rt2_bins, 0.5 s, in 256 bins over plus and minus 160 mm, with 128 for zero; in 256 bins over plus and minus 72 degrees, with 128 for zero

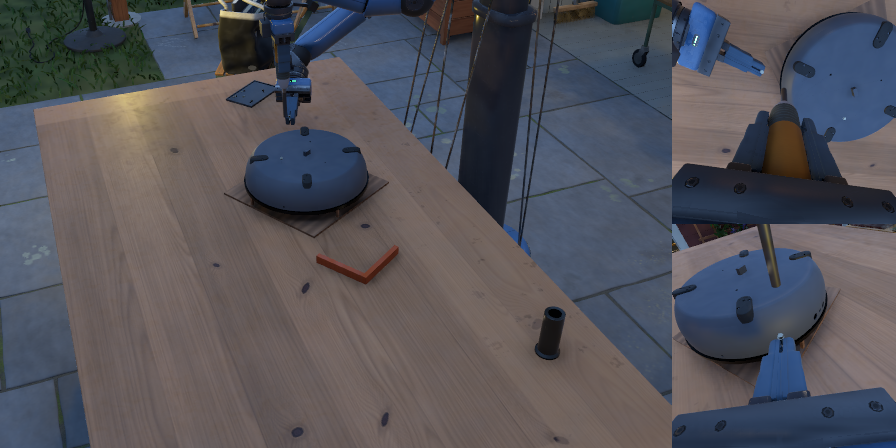R 473 -133 853, 54 75 -38, 82 -58 0, 2. L 515 -82 1038, -1 1 -100, 25 97 1, 34. Base. Camera 1331 1519 1855, -42 -69 -59, -85 52 -1

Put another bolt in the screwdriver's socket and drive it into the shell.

0 128 128 128 128 128 128 255 108 98 121 129 128 130 195 128 128 128
